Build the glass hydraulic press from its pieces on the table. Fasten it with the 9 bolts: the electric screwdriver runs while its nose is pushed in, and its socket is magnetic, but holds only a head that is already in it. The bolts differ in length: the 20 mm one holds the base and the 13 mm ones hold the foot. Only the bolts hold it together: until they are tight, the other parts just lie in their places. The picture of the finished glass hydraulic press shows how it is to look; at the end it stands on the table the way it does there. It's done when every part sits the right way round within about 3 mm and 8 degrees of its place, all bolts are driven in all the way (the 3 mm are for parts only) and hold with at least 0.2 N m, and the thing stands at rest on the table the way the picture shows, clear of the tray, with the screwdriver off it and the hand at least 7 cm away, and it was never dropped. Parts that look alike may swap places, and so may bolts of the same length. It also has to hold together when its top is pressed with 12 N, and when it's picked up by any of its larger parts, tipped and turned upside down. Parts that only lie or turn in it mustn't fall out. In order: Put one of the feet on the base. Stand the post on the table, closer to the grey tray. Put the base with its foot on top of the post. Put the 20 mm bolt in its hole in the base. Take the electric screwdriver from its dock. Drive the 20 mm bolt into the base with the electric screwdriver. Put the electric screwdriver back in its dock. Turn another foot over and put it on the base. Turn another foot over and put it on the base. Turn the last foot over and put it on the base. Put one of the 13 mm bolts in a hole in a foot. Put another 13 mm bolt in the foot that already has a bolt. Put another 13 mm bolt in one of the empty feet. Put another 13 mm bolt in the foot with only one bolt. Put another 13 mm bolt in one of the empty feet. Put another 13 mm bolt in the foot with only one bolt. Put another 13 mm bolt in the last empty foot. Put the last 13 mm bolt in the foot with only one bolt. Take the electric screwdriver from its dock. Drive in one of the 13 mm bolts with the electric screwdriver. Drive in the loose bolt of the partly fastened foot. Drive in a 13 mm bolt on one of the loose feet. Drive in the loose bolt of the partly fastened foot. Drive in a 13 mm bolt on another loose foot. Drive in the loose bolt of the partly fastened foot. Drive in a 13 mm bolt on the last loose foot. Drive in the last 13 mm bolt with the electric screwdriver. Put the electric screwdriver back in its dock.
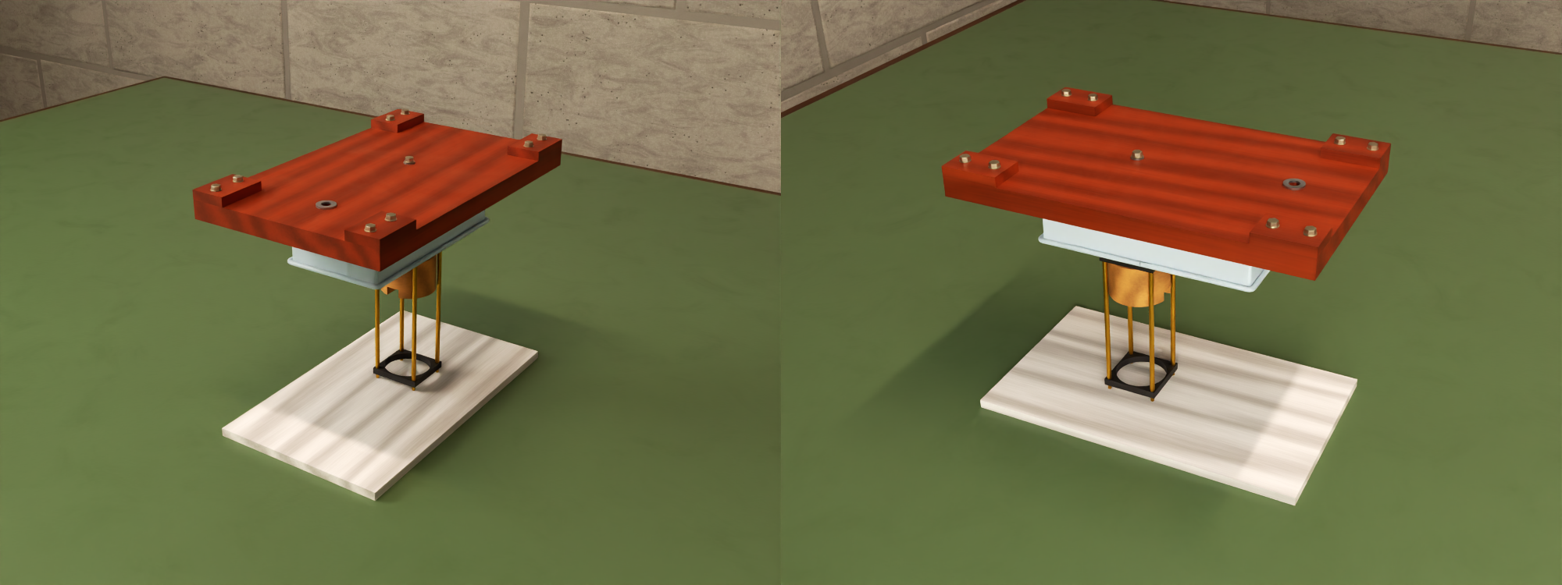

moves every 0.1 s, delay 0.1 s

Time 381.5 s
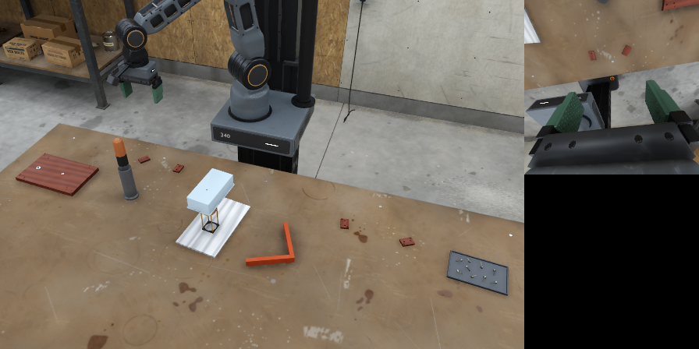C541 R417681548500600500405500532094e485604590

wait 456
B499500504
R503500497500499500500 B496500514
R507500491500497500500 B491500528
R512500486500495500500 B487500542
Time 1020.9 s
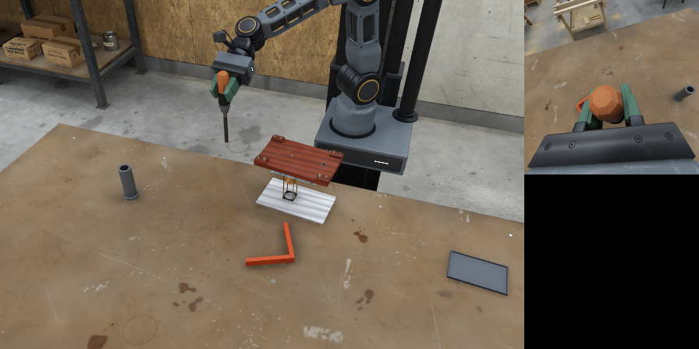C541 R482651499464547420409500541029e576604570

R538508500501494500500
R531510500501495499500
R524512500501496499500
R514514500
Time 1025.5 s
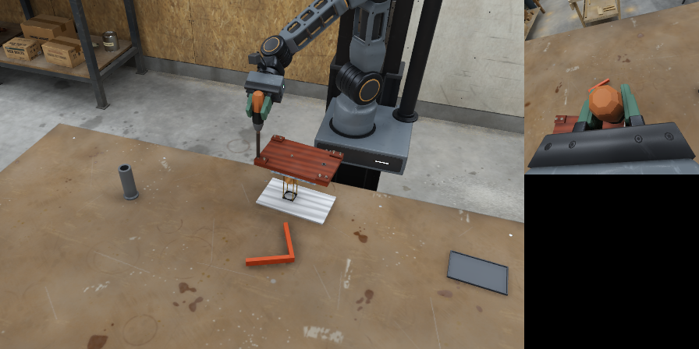C541 R502665498472548417405500532029e584603573

hold
hold
hold
hold
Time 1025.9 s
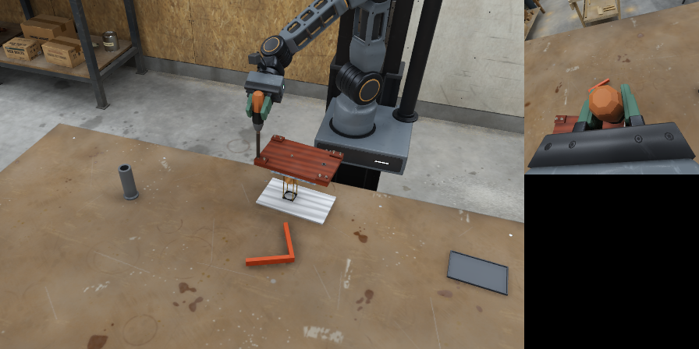C541 R502665498472548417405500532029e584603573

R500503500
R500504500
hold
hold
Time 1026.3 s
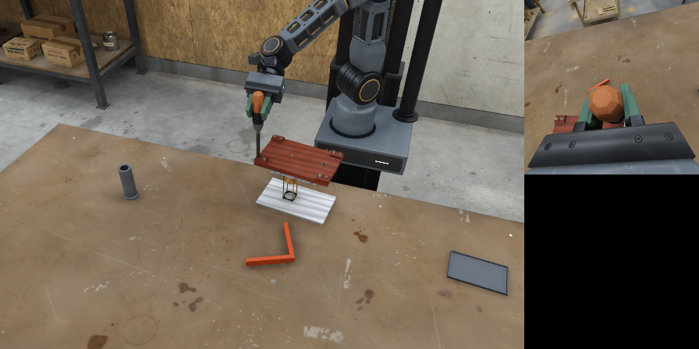C541 R502665498472548417405500532029e584603573

hold
hold
R500504500
hold
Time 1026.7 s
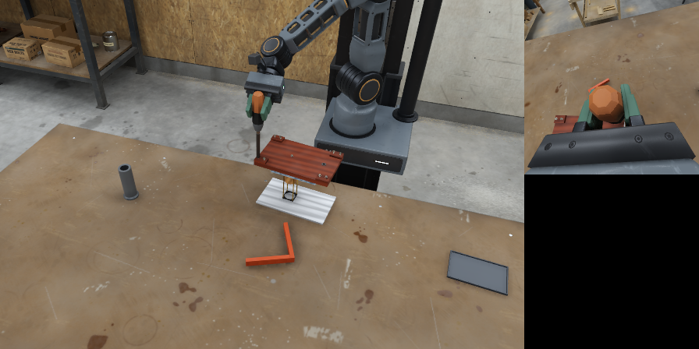C541 R502665498472548417405500532029e584603573

hold
hold
hold
R500504500
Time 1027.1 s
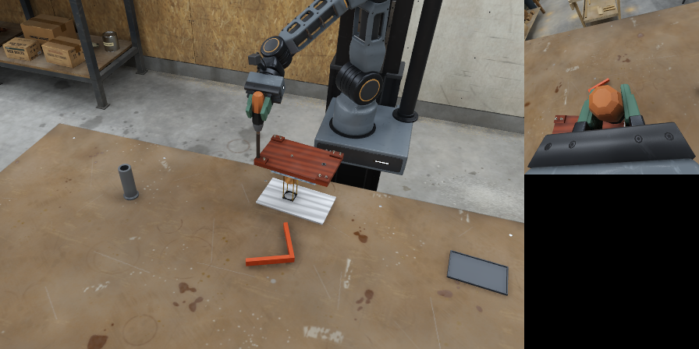C541 R502665498472548417405500532029e584603573

hold
hold
hold
R500504500
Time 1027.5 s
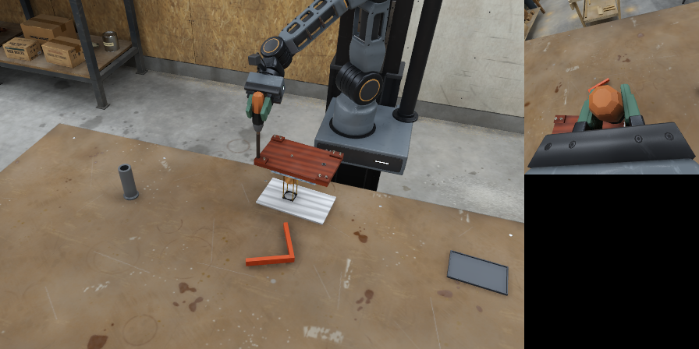C541 R502665498472548417405500532029e584603573

hold
hold
hold
R500504500
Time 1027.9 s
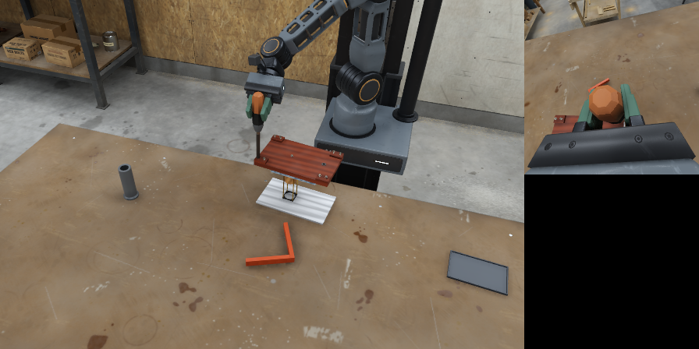C541 R502666498472548417405500532029e584603573

hold
hold
R500504499
hold
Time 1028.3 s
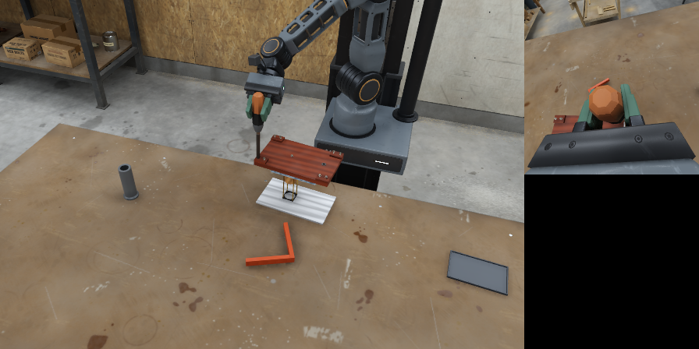C541 R502666498472548417405500532029e584603573

R500504500
hold
hold
hold
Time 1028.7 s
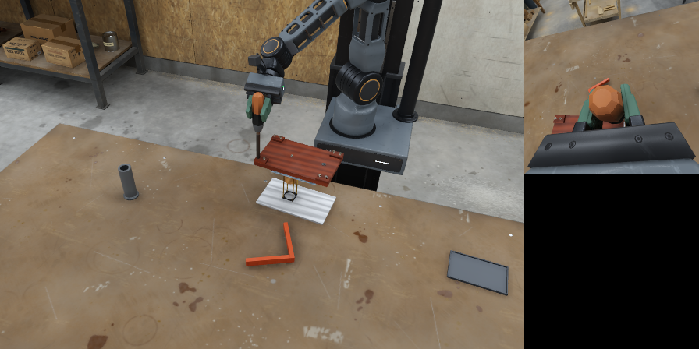C541 R502666498472548417405500532029e584603573

hold
hold
hold
R500504500
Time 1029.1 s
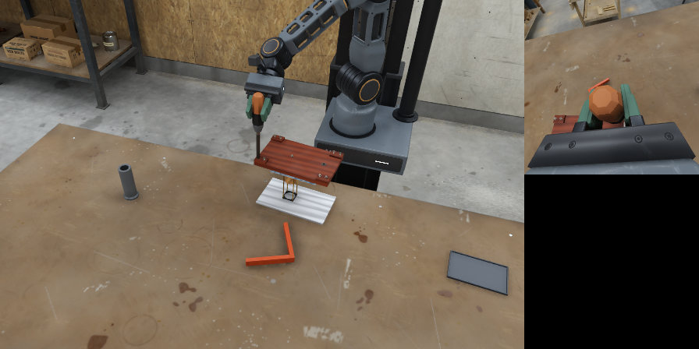C541 R502666498472548417405500532029e584603573

hold
hold
hold
hold
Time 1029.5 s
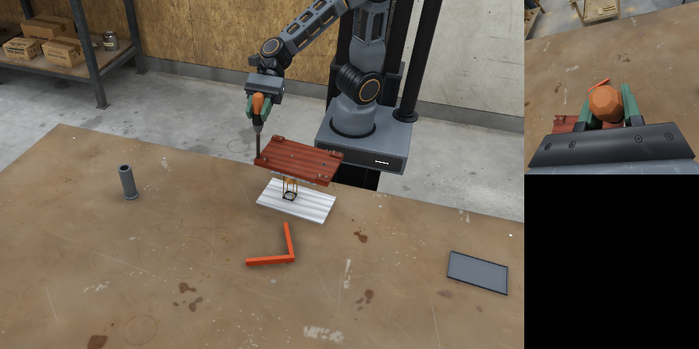C541 R502666498472548417405500532029e584603573

R500504499501499499500
R501502499501496499500
R501499499500495500500
R501496500500496500500
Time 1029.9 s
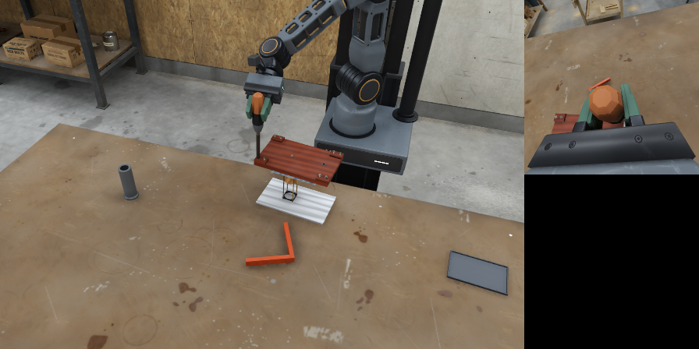C541 R502666498475548416404500528029e583603573

R501493500
R501490499
R503487499
R506492497
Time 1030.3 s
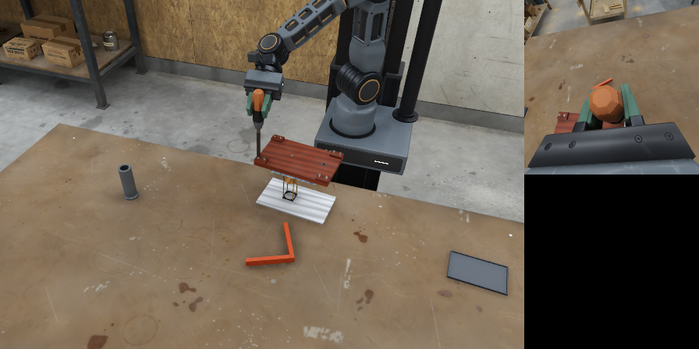C541 R503663498477548416403500526029e584603573

R509496495
R509499495
R507500496
hold
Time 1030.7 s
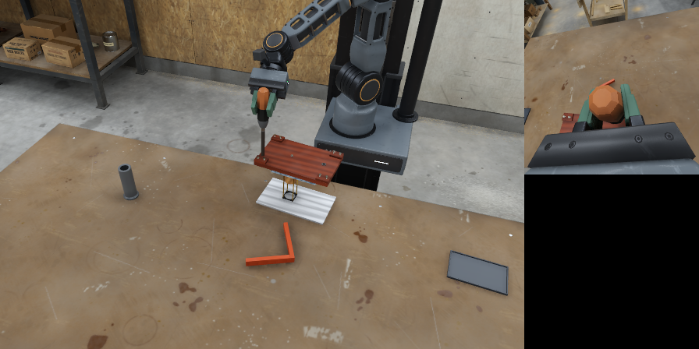C541 R506661496477548416404500526029e586603574

hold
hold
hold
hold
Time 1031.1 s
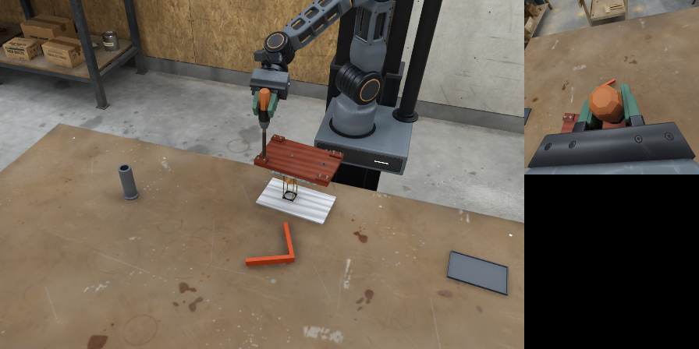C541 R507661496477548416403500526029e586603575

hold
hold
hold
hold
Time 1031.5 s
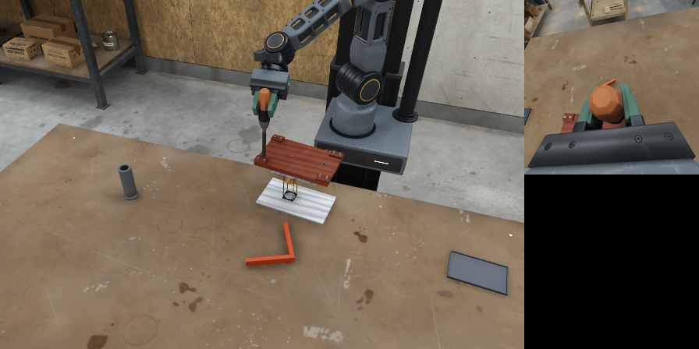C541 R507661496477548416403500526029e586603575

hold
hold
hold
hold
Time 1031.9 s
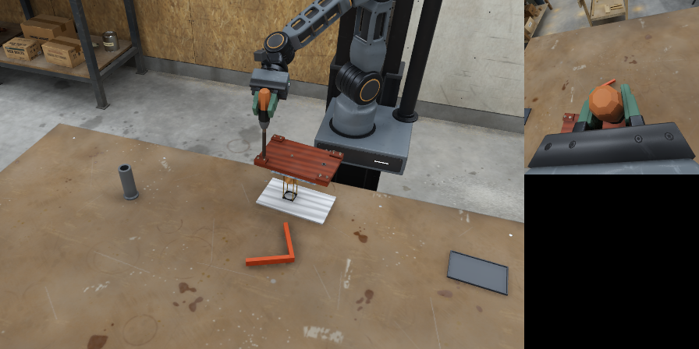C541 R507661496477548416403500526029e586603575

hold
hold
hold
hold
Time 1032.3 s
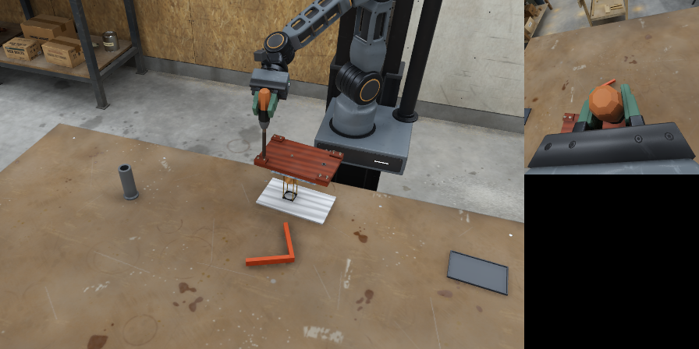C541 R507661496477548416403500526029e586603575

hold
hold
hold
hold
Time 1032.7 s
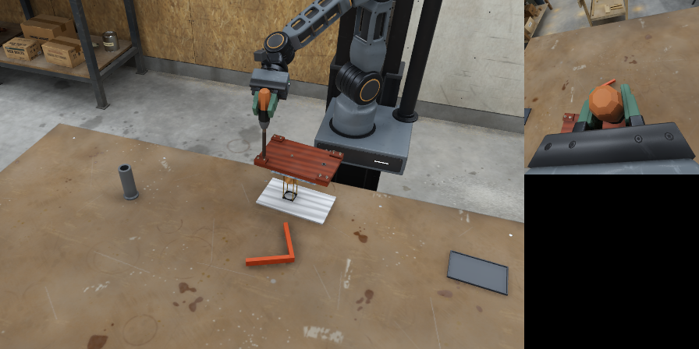C541 R507661496477548416403500526029e586603575

hold
hold
hold
R501501500
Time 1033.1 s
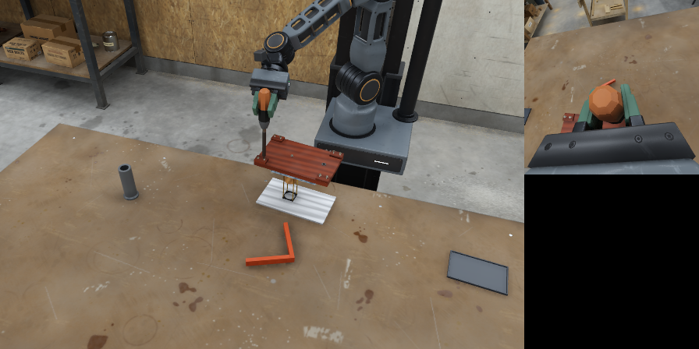C541 R507661496477548416403500526029e586603575

R501505500
R501507500
R500507501
R500506501
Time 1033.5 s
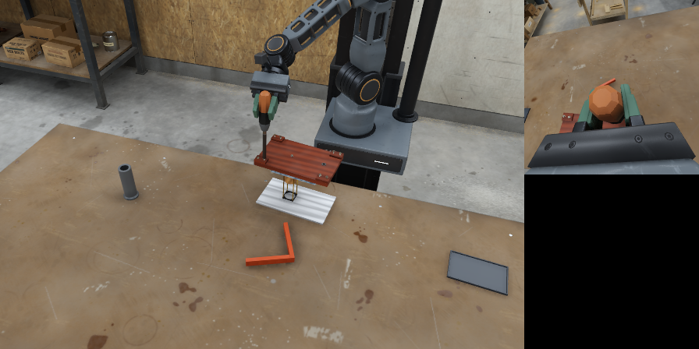C541 R507663496477548416404500526029e586603574

R500504500
hold
R500503499
hold
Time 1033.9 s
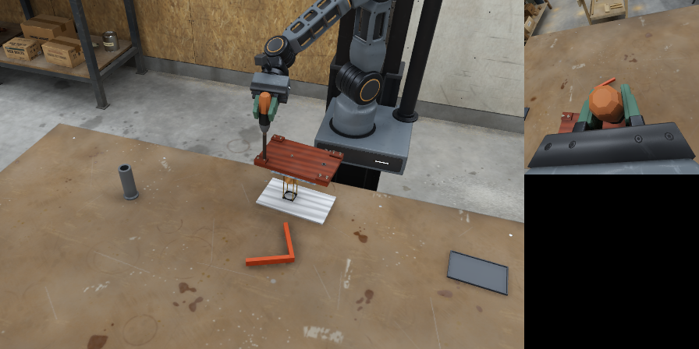C541 R507664496477548416404500526029e586603574

R500503499
R500503499
hold
R500504499
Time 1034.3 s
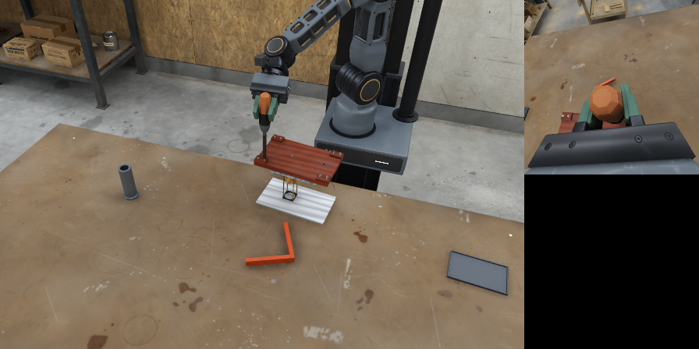C541 R507665496477549416404500526029e585603574

hold
hold
hold
hold
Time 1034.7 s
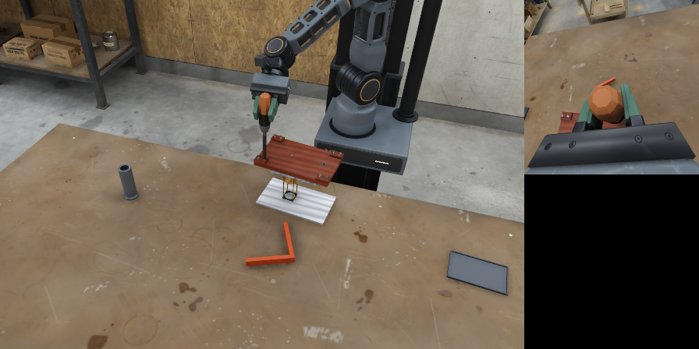C541 R507665496477549416404500526029e585603574

hold
hold
hold
hold
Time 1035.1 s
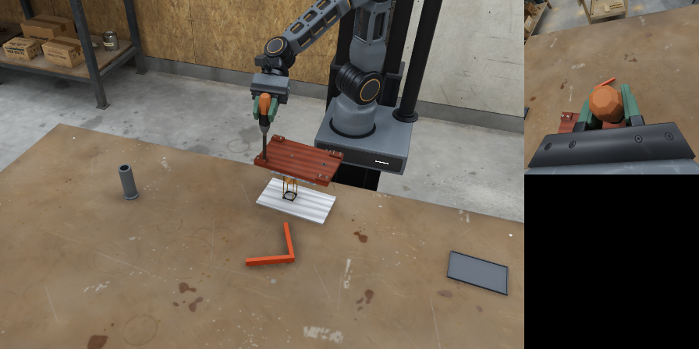C541 R507665496477549416404500526029e585603574

hold
hold
R500503500
hold
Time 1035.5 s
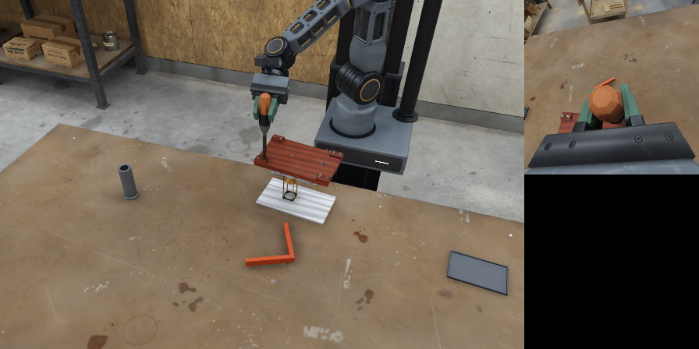C541 R507665496477549416404500526029e585603574

hold
R500503499
R500504499
hold
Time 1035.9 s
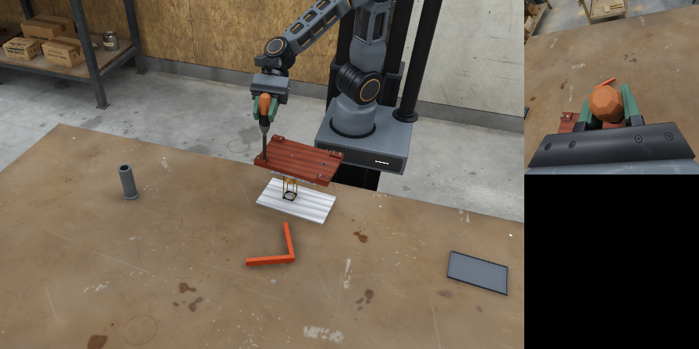C541 R507665496477548416404500526029e585603574

hold
hold
hold
hold
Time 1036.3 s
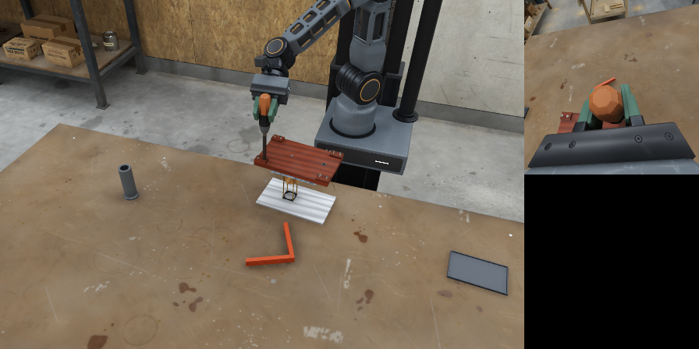C541 R507665496477548416404500526029e585603574

hold
R500503499
hold
R500504499
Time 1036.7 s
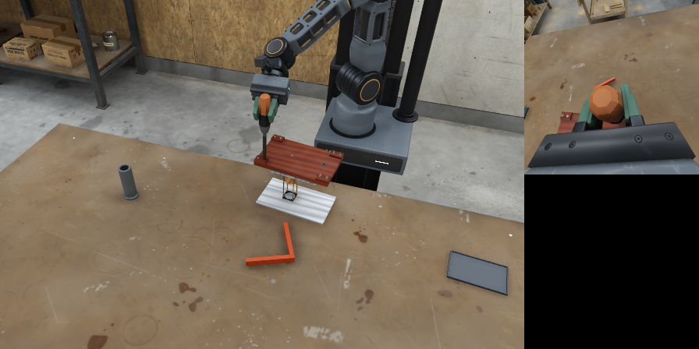C541 R507665496477548416404500526029e585603574

hold
hold
hold
hold
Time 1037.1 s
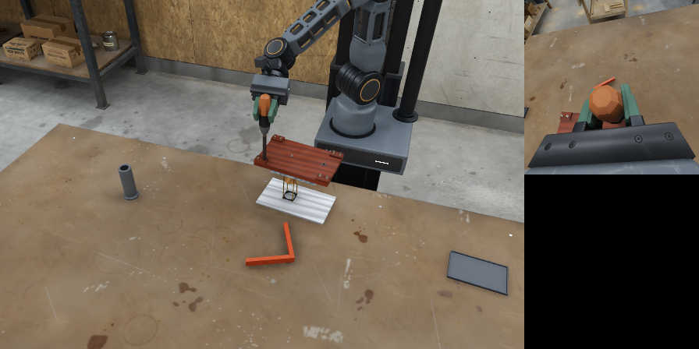C541 R507666496477548416404500526029e585603574

hold
hold
hold
hold
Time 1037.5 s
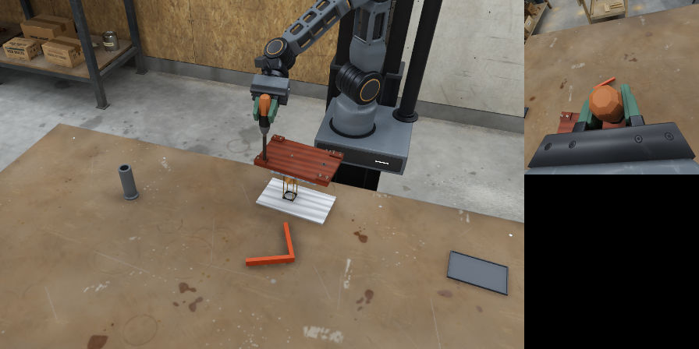C541 R507666496477548416404500526029e585603574

R500503499
hold
hold
R500504500
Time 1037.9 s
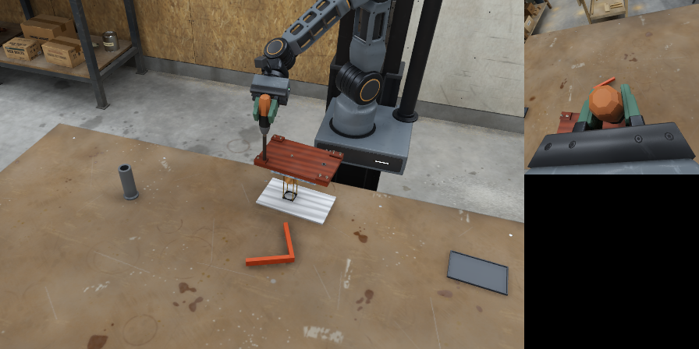C541 R507666496477549416403500526029e585603574

hold
hold
R500503499
hold
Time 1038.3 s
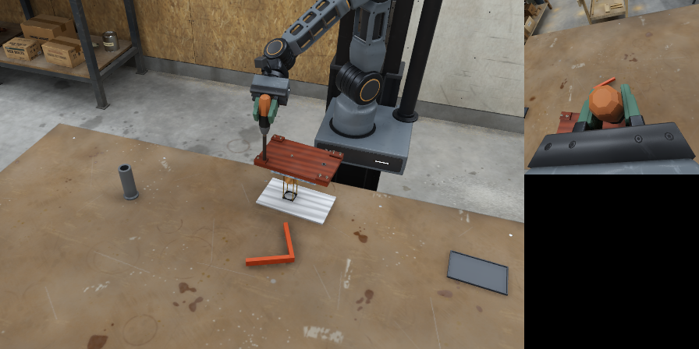C541 R507666496477548415403500526029e585603574

hold
R500502499
R500500499500497500500
R501498499500495500500
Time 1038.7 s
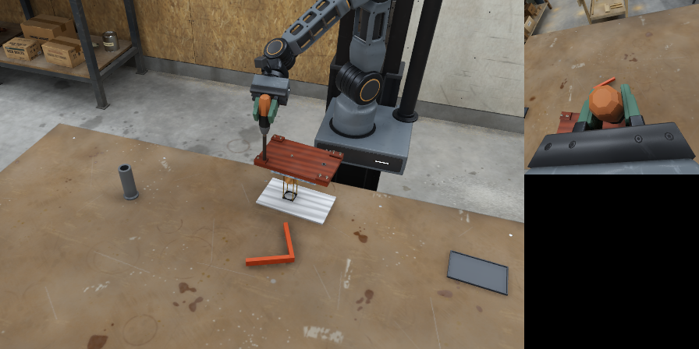C541 R507666496477548415403500526029e585603574

R500495499500496500500
R500493499
R500490500
R501491500
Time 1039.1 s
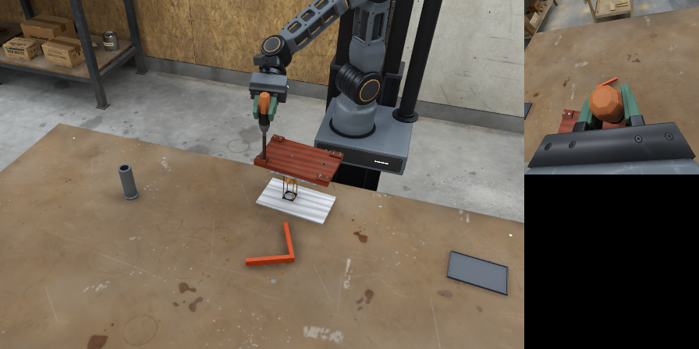C541 R507664496481549415402500521029e584603573

R500494500
hold
hold
hold
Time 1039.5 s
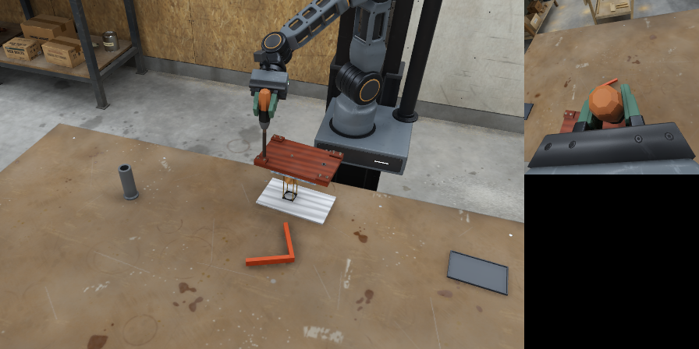C541 R507662496481548415402500521029e585603574

hold
hold
hold
hold
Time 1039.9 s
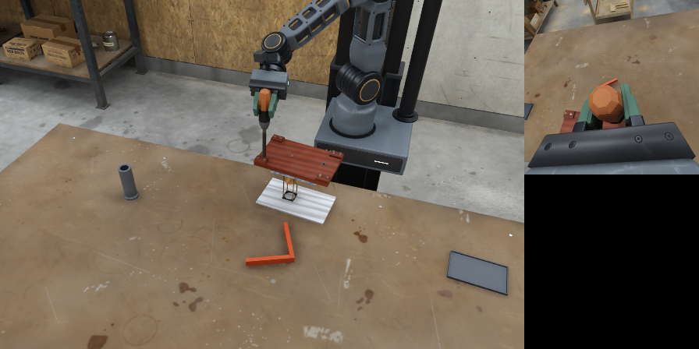C541 R507662496481548415402500521029e585603574

hold
hold
hold
hold
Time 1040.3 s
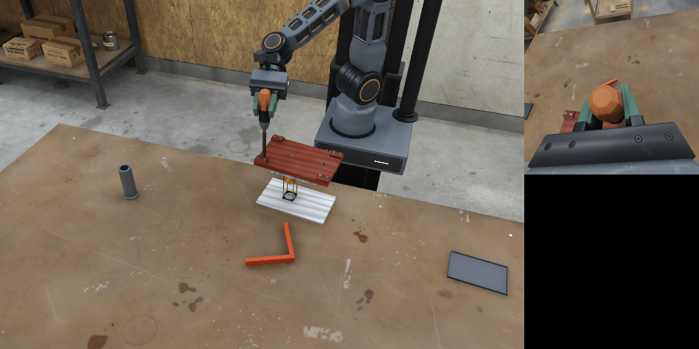C541 R507662496481548415402500521029e585603574

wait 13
R500499500
R500496500
R503494499500499500500
R511495495500497500500
R519496490500494500500
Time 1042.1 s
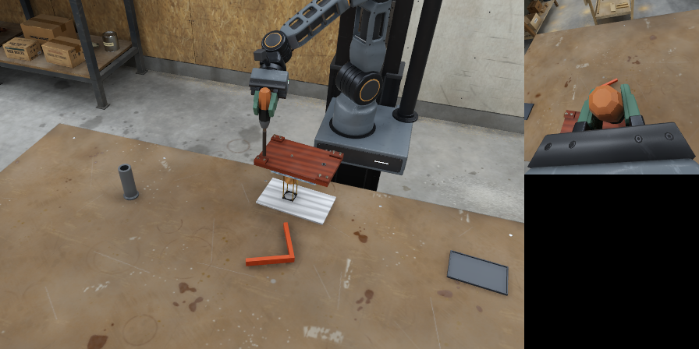C541 R508661495482548414402500521029e586603574

R527497486500492500500
R532497485500490500500
R537498484500489500500
R538499483500488500500
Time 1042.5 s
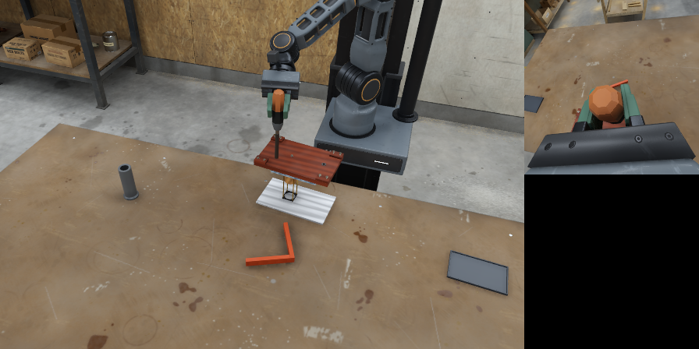C541 R518659490491549413401500510029e588603576

R539499483500488500500
R538500484500488499500
R536500485500489499500
R533500487500490500500
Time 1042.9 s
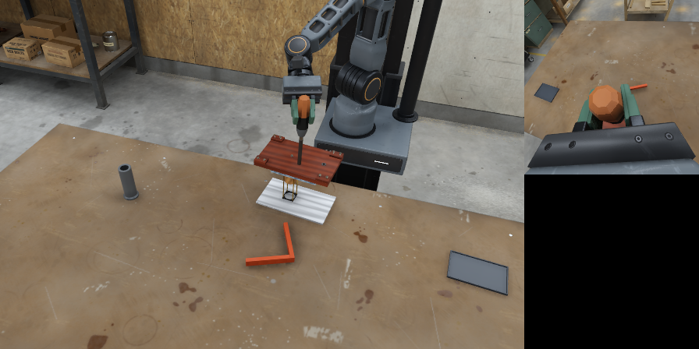C541 R534659483506549413400500493029e590604579

R527500490500492500500
R519502493499494500500
R509504497
R503505499500499500500
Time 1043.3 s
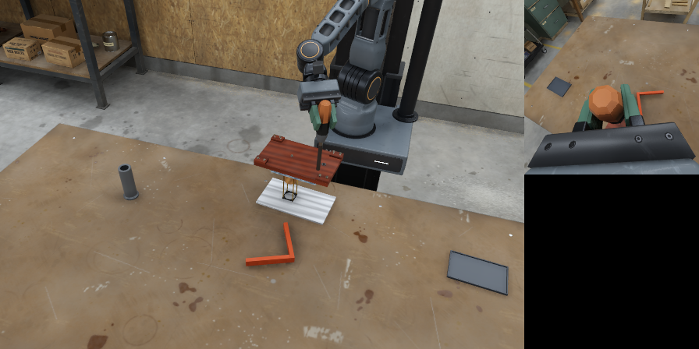C541 R546660478516548414402500481029e590604580

hold
hold
hold
hold
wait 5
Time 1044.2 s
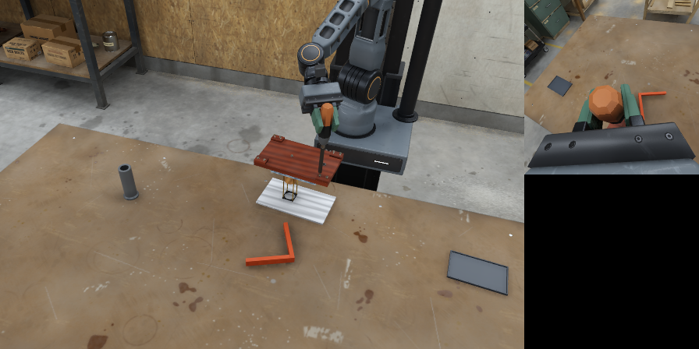C541 R547661478517548414402500480029e589604579

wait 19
R500503501
R500506501
R500507500
R500507500
R500506500
